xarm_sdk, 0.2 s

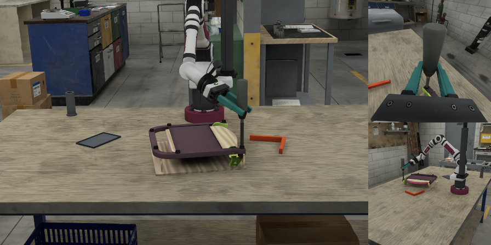R 569 136 197, 54 73 -42, 81 -59 0, 34. Camera 2108 45 635, -95 -6 -29, -5 100 -3
arm.set_servo_cartesian([569.3, 136.4, 196.6, 179.6, -65.3, 54.3])
arm.set_gripper_position(356)

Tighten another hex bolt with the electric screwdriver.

arm.set_servo_cartesian([569.3, 136.4, 194.6, 179.6, -65.4, 54.3])
arm.set_gripper_position(0)
